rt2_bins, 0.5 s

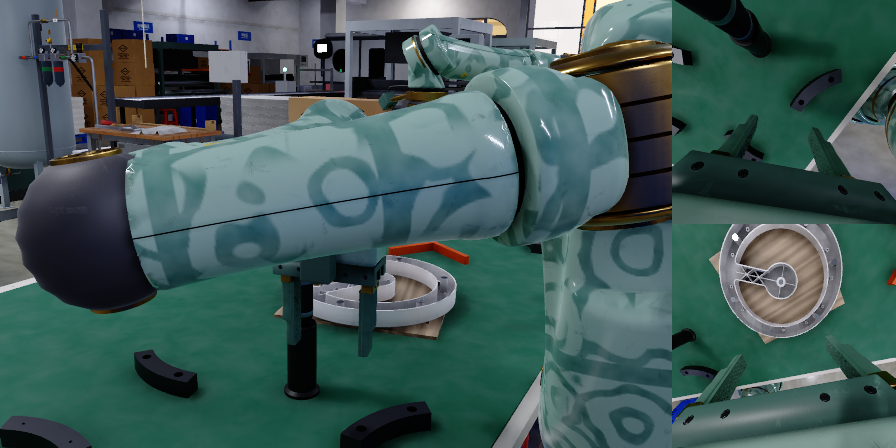R 440 -261 237, 0 0 -100, 0 -100 0, 110. L 356 154 137, 0 0 -100, -97 -24 0, 71. Base. Camera 33 648 417, 52 -82 -25, -84 -54 1

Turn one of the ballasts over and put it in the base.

0 128 128 128 128 128 128 0 109 104 106 128 127 56 116 128 128 128
